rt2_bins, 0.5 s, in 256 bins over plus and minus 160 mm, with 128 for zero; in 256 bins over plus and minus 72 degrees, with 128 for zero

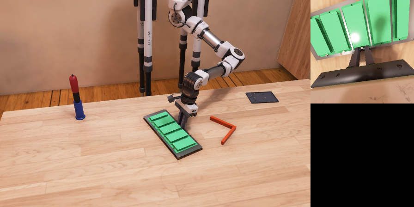R 715 -114 28, 7 -20 -98, -96 -29 -1, 16. Base. Camera 1691 -447 894, -79 17 -59, 21 98 0

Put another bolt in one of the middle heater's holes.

0 125 132 140 128 128 129 208 128 128 128
